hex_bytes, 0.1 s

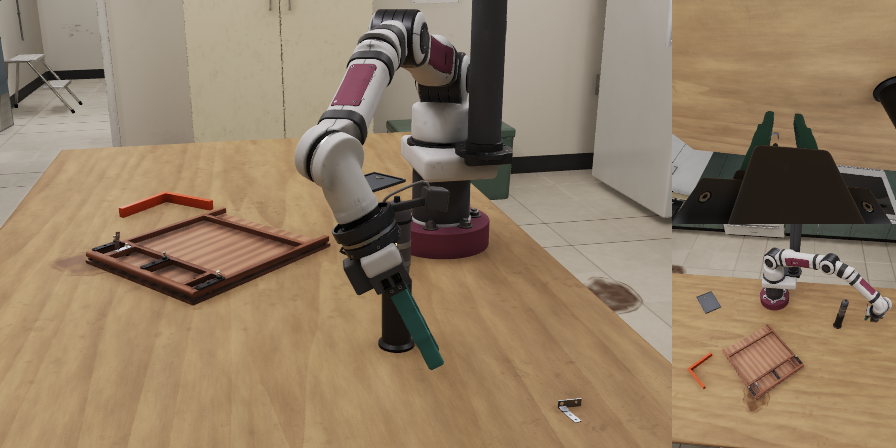R 95 422 788, 44 90 -6, -2 8 100, 26. Camera 1254, -1 33 95, 100 2 0

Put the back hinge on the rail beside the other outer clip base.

6FC7D789A7C97C67DAAB9
